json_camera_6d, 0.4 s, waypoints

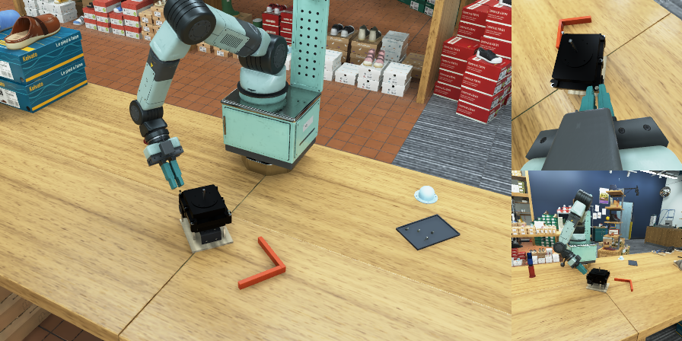R -221 36 1443, 39 92 -6, -82 32 -48, 10. Camera 973, 0 -82 -57
{"arm": {"position": [-0.221, 0.036, 1.443], "rotation": [0.419, -0.240, -0.876, -0.819, 0.315, -0.479], "gripper": 0.010}}

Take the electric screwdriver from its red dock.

{"arm": {"position": [-0.276, -0.017, 1.457], "rotation": [0.522, -0.013, -0.853, -0.852, -0.040, -0.521], "gripper": 0.050}}
